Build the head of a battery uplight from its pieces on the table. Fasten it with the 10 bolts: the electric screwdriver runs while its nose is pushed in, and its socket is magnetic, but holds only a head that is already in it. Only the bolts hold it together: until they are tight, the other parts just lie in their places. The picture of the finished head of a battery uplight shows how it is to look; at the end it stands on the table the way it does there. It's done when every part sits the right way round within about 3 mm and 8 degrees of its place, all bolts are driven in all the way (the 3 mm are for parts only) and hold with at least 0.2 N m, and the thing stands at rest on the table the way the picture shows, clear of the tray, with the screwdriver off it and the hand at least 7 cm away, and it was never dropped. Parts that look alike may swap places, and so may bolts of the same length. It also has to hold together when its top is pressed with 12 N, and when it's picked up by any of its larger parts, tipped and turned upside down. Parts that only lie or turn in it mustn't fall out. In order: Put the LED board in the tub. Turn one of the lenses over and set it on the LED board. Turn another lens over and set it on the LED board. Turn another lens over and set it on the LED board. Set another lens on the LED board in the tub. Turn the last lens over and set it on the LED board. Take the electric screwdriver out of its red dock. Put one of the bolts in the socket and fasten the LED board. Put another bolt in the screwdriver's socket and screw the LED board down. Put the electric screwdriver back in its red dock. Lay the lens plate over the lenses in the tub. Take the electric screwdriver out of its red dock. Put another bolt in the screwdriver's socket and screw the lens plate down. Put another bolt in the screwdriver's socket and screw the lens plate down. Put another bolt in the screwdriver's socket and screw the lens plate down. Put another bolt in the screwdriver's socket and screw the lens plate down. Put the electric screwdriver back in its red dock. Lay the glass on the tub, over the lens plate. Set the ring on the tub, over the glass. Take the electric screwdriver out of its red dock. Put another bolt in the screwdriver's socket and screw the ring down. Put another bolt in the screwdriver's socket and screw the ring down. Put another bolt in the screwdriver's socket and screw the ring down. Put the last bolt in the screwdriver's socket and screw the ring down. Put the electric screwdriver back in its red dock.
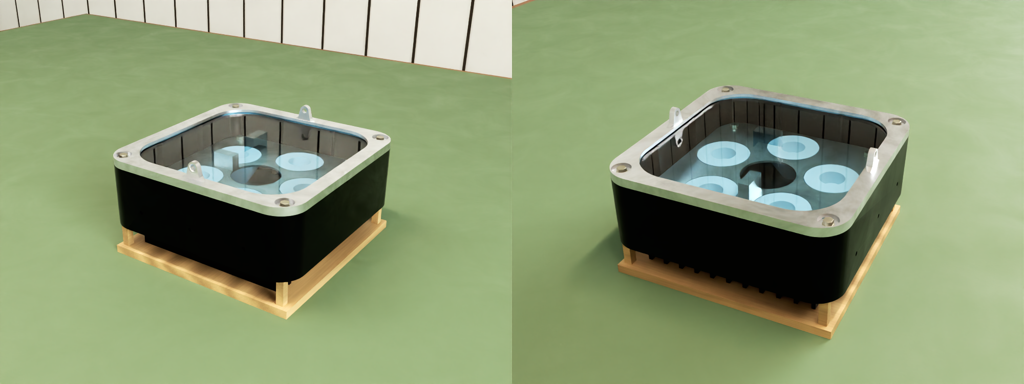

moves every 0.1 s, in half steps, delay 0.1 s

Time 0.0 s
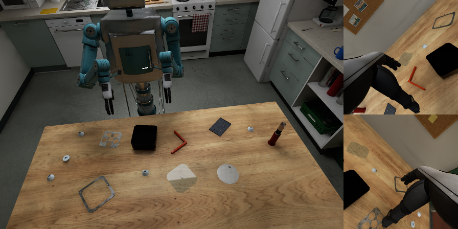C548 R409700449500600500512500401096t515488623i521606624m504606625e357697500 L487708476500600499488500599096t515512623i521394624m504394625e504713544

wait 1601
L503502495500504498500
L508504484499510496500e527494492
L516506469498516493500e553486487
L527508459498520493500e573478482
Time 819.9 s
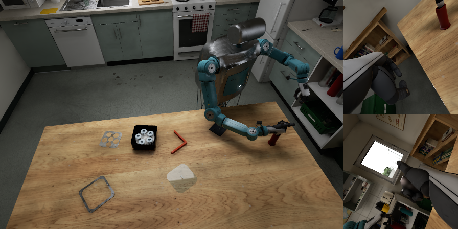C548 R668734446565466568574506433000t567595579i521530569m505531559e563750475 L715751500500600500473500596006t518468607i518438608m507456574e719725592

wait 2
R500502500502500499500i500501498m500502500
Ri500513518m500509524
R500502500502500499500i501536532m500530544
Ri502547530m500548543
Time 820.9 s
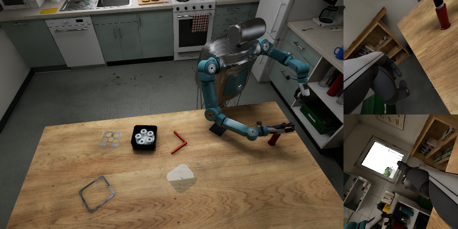C548 R667734446565465568574506433000t565596580i523581605m505582610e563751475 L715751500500600500473500596006t518468607i518438608m507456574e719725592

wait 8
R500500494
R500500485
R497498472
R493498461
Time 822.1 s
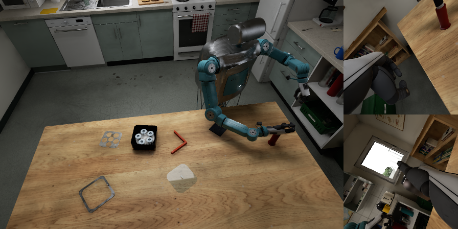C548 R667734445565465568574506433000t565596580i523580605m505584611e564750474 L715751500500600500473500596006t518468607i518438608m507456574e719725592

R490500450
R491498448
R493484455
R494466466
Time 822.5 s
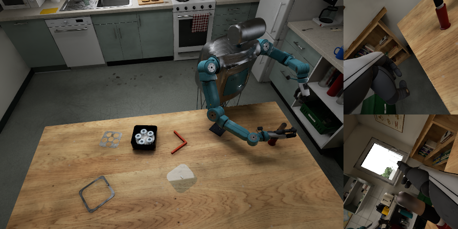C548 R666733435564465568574506433000t565596580i523580605m505584611e567746470 L715751500500600500473500596006t518468607i518438608m507456574e719725592

R497446481
R498432493
R498436500
R500454500
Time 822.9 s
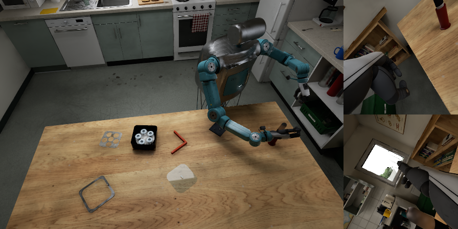C548 R665723430565465568574506433000t565596580i523580605m505584611e566742465 L715751500500600500473500596006t518468607i518438608m507456574e719725592

R500478498
hold
hold
hold
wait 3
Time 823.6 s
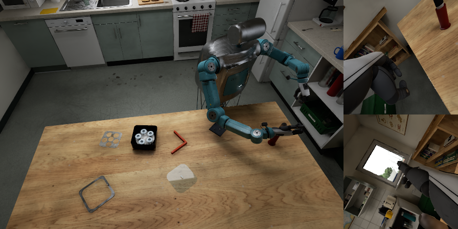C548 R665716430565465568574506433000t565596580i523580605m505584611e565741464 L715751500500600500473500596006t518468607i518438608m507456574e719725592

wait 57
Lt500502503i499497504
Lt500511512i497486514
Lt500525517i497469517
Lt499536513i499465510
Lt499529506i500473501
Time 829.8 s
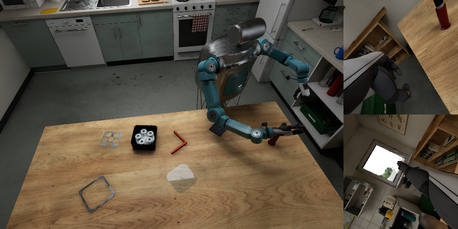C548 R665716430565465568574506433000t565596580i523580605m505584611e565741464 L715751500500600500473500596026t518480619i515422623m507456574e719725592

Lt498519499
Lt498509498
hold
hold
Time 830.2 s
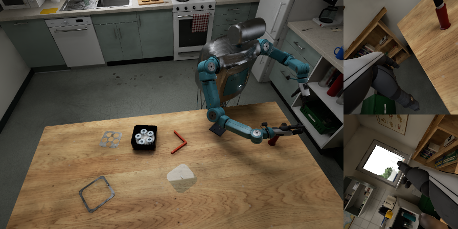C548 R665716430565465568574506433000t565596580i523580605m505584611e565741464 L715751500500600500473500596070t516510624i515395624m507456574e719725592

hold
B500499499
B498494496
B496488491
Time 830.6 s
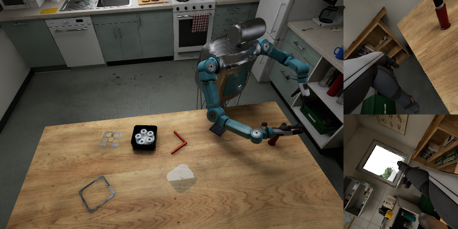C548 R664716430565465568574506433000t565596580i523580605m505584611e565741463 L715751499500600500473500596072t515512623i515395624m507456574e719725591

B494482486
B492475482
B491469478
B489464474
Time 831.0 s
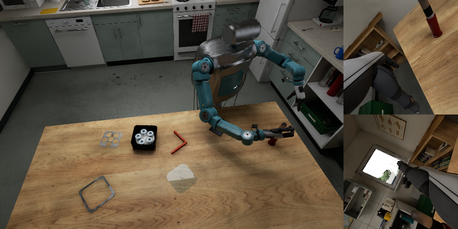C548 R648716424568465565570506429000t565596580i523580605m505584611e553741463 L702751491500600500477500597072t515512623i515395624m507456574e712725585

B487460470
B485455466
B483451463
B481447460
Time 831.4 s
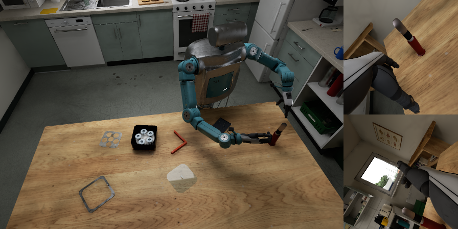C548 R614716415574465558563506423000t565596580i523580605m505584611e525741463 L675751477500600500487500599072t515512623i515395624m507456574e695725569

B480443458
R500498502 B480440455
B479438453
B478436452
